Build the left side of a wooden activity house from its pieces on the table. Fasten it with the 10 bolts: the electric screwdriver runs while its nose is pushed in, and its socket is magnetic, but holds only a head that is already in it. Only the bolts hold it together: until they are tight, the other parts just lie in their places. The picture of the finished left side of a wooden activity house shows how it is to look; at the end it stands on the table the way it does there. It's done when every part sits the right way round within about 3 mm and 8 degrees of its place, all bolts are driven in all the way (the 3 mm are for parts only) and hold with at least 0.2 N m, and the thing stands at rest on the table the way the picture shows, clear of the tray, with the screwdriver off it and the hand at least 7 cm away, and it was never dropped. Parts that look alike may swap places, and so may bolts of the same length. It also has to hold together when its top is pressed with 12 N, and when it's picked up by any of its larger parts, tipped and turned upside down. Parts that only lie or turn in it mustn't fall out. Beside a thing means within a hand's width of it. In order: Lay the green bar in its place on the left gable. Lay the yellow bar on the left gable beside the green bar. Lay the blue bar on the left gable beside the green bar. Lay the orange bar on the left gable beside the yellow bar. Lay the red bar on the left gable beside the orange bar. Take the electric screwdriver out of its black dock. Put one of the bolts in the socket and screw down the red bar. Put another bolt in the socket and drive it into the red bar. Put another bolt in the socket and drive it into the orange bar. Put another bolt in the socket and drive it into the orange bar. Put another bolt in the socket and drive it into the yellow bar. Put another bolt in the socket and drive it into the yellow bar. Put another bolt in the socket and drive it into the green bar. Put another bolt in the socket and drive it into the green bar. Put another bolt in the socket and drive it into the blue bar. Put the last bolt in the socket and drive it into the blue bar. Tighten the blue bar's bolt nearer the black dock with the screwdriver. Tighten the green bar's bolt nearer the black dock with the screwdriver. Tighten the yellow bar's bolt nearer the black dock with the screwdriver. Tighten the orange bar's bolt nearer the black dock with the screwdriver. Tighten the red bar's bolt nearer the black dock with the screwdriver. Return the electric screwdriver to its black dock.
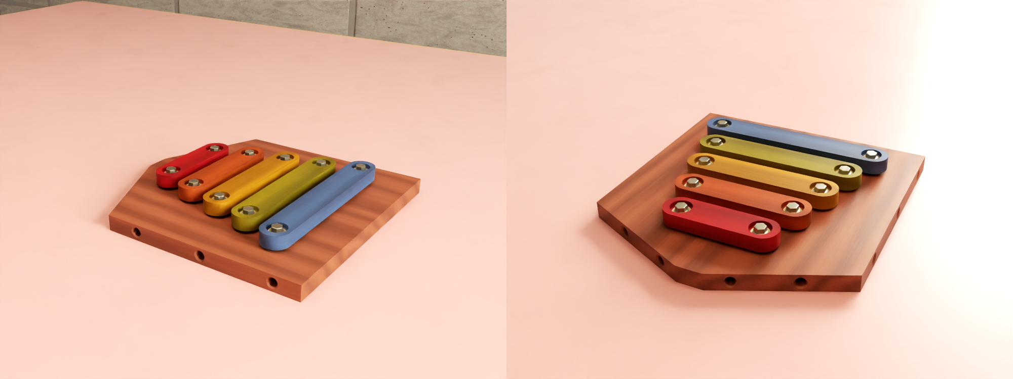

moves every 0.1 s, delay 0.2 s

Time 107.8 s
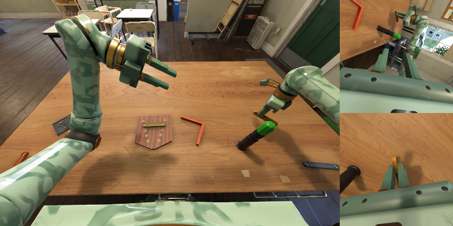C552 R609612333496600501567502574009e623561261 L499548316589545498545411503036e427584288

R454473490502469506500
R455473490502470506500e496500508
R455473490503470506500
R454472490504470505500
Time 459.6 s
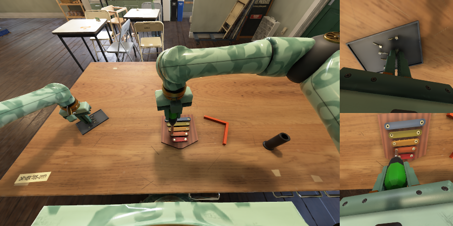C552 R500590313500600501598500518034e572528306 L384632334500600500404500471007e371553267

R501499501
hold
R499499500
R499499499
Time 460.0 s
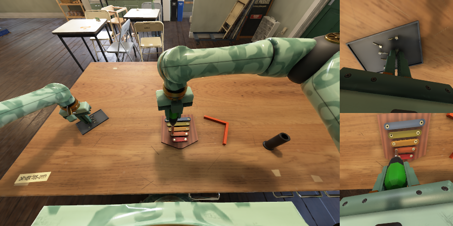C552 R501590313499600501598500519034e573528305 L384632334500600500404500471007e371553267

hold
hold
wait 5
L500501500500500500493
R500499499
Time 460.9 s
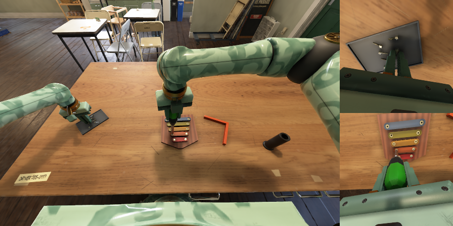C552 R500590313500600501598500518034e572528305 L384632334500600500404500471007e371553267

hold
R500500499
R500502499
R500503499
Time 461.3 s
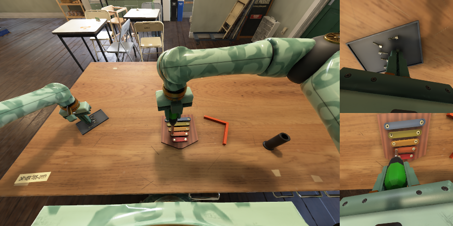C552 R500590313500600501598500518034e572528305 L384632334500600500404500471002e371553267

R500503499
R500502499 L500498500
R500501499 L500494500
L500487499
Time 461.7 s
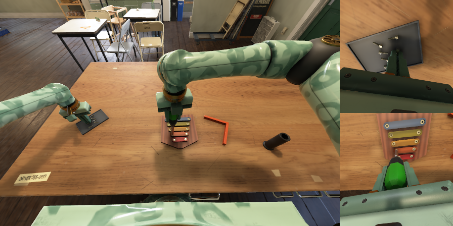C552 R500592312499600502598500518034e572529305 L384632334500600500404500471002e371553267

L501483499
L501484499e498490499
L500488500
hold
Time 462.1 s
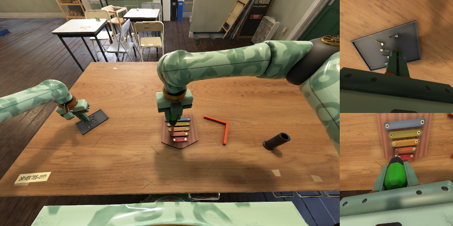C552 R500592312500600502598500518034e573529306 L384627334500600500404500471002e370551267

hold
hold
hold
hold
hold
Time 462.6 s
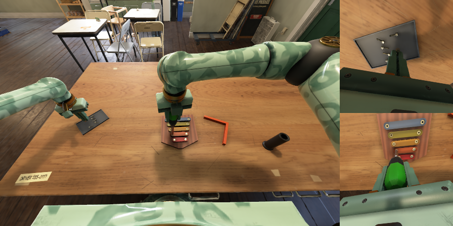C552 R500592313500600502598500518034e572530306 L384626335500600500404500471002e370549267

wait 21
L504499499501504499500
L510498499503511498500
L520498498505522498500
L529498496508533497500
R500501500 L536498495511540497500
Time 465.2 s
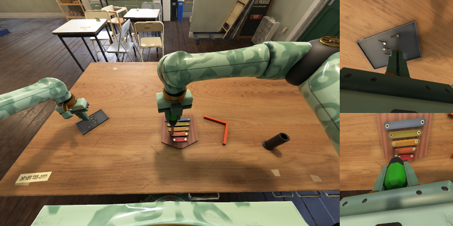C552 R500592313500600502598500518034e573530306 L386625334501600502402502478002e370549266

R500502499 L539496495513544498500
R500503499 L541496495514546500500
R500504499 L540496495515546501500
R500503500 L541497495516546503500
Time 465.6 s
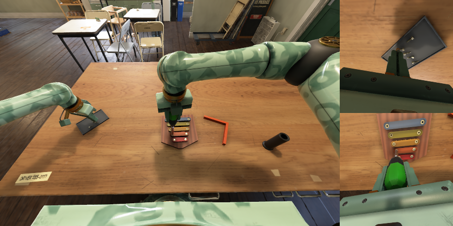C552 R500593313500600502598500518034e572530306 L400624333508599514405504532002e368550261

R500502501 L541497495517545505500
R500502501 L541497496519544506500
L540496496520543507500e500503499
R499502499 L540495495521542509500
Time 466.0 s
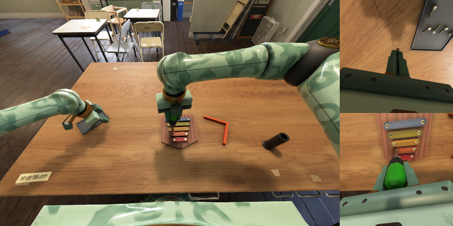C552 R500593313500600501598500519034e572530306 L417623331518595527445486583002e367552259

L541496495521541511500
R500502498 L541496495522541513500
L541496495524540514500
L540495495525538515500
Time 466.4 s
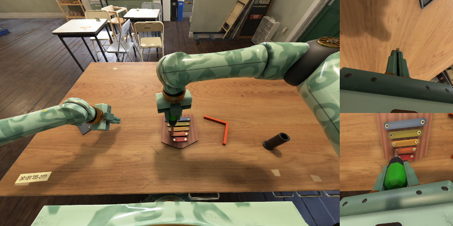C552 R500593313500600501598500518034e572530306 L433621329527587541505457590002e367554259

R501501499 L541495495526537516500
L541495495527536518500
R501502500 L540495494527534519500
L540495494528533521500
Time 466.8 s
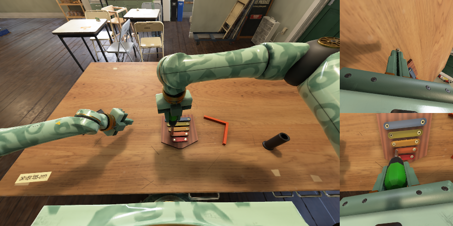C552 R500593313500600502598500518034e572530306 L450620327535577553559438552002e371559262

R500501501 L540495495530532522500
L541495496530530522500e520513518
R499502501 L540495495530528523500
R499502500 L537496497527524521500
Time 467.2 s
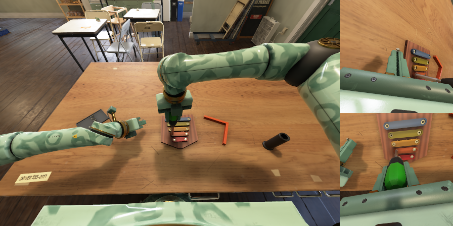C552 R500593313500600502598500519034e572530306 L467618325542565563587452491002e377566268

R499501499 L532501500523519518500
R499501498 L525507507515512512500
L519513512508506506500
R500501498 L512516512503502502500
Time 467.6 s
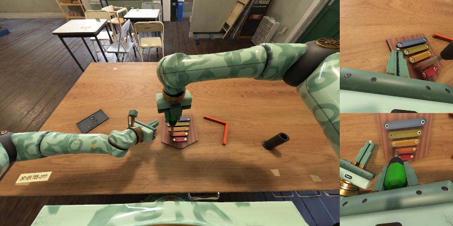C552 R500594313500600501598500518034e572530306 L482617324548553570585491449002e386571276

R501501498 L508518509
R501501499 L504517506
R502501500 L502514504
R501501500 L501510502
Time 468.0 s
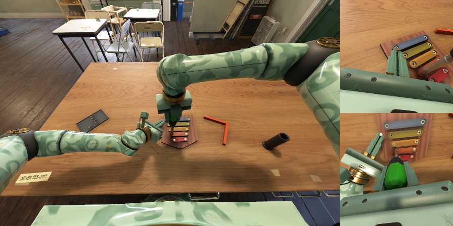C552 R500594313500600502598500518034e572530306 L489623329549550572583500444002e393575279

R500502500 L500507500
R499502500 L500504499
L500502500
L500503500
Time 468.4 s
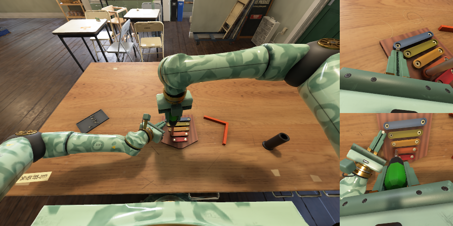C552 R500594313499600502598500518034e572531306 L489628330549550571583500444002e395577279

hold
hold
hold
hold
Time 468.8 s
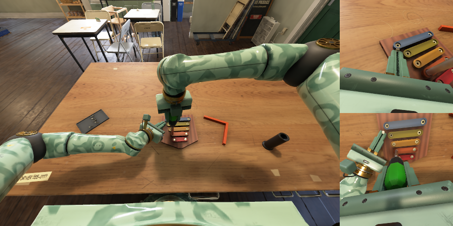C552 R500594313500600502598500519034e572531306 L489628330549549572583500444002e395578279

hold
hold
hold
hold
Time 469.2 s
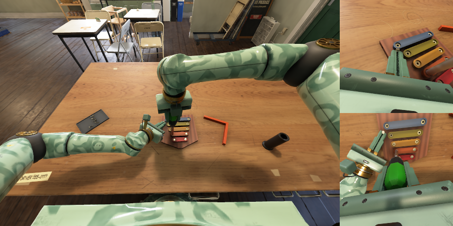C552 R500594313500600502598500519034e572531306 L489628330549549572583500444002e395578279

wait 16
R500502500
R500504500
R500505500
R500505500
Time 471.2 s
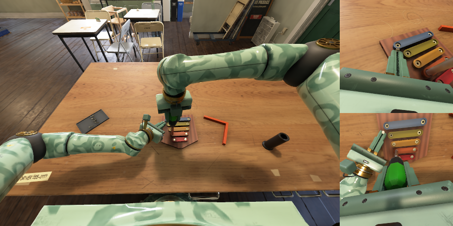C552 R500594313500600502598500519034e572531306 L489628330549549572583500444002e395578279

R500505500
hold
hold
hold
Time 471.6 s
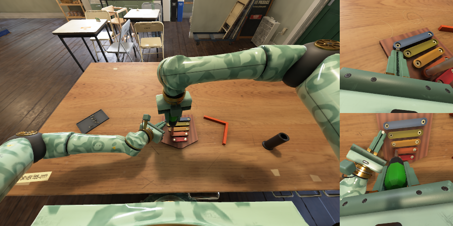C552 R500595313500600502598500519034e572531306 L489628330549549572583500444002e395578279

R500504499
hold
hold
R500504500
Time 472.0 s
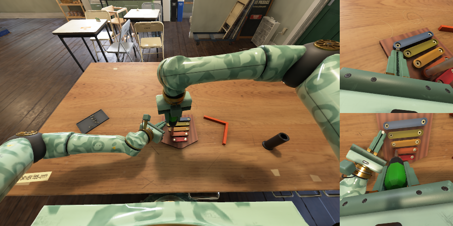C552 R500595313500600502598500519034e572531306 L489628330549549572583500444002e395578279

hold
hold
hold
hold
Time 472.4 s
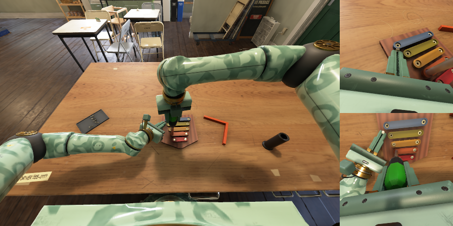C552 R500595313500600502598500519034e572531306 L489628330549549572583500444002e395578279

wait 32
R500502500
R500500500
R500497500
R500495500
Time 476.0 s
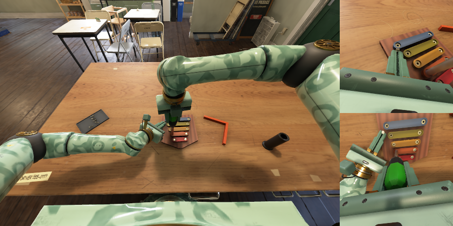C552 R500595313500600502598500519034e572531306 L489628330549549572583500444002e395578279

R500491500
R500486500 L500502499
R500480501 L499499499
R498478504499500501500e500491499 L497495497
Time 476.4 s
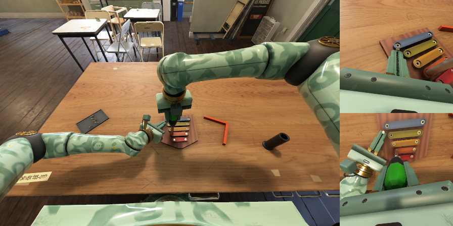C552 R500592313500600501598500518034e572530306 L489628330549549572583500444002e395578278

R493475510496500502500 L492486493
R488476517493500504500 L486479488
R481478527490500506500 L477476485
R477479534488500508500 L471477485
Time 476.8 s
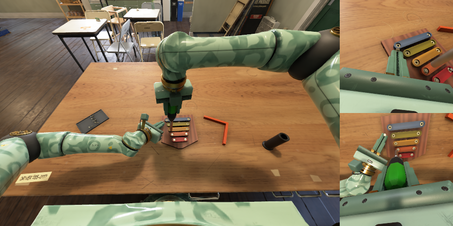C552 R498583316498600497598503518034e572526305 L487625328549550571583500444002e393576278

R475480536488500509500 L474482489
R476481534489500509500 L481489493
R480486528490500507500 L490495497
R484491521493500505500
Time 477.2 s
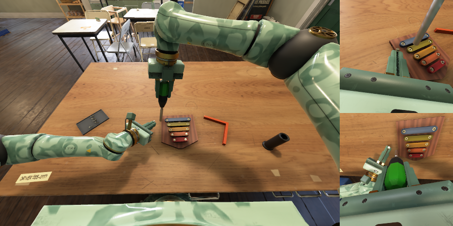C552 R489575330486597480597517517034e563526307 L477616323549550571583500444002e382569272

R490497511496500503500 L500499499
R495502504498500502500
R498503500
R499502499
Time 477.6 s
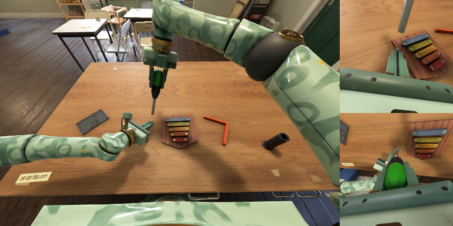C552 R484572337480593470596525515034e550527306 L475616322549550571583500444002e380567271

hold
R500500499
hold
hold
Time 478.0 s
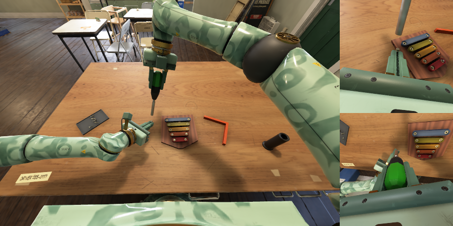C552 R483574337480593470596525515034e549528306 L475615322549550571583500444002e380567271

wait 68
R500500498
R500502496
R500504494
R500506493
R500508493
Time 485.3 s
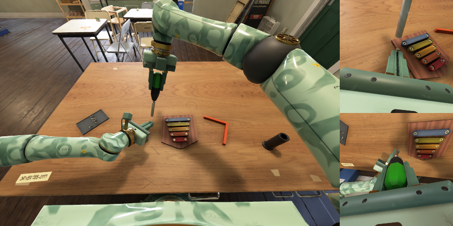C552 R483575336480593470596525515034e549529306 L475616322549550571583500444002e380567271

R500508493
R499507494
R499506495
R499505497
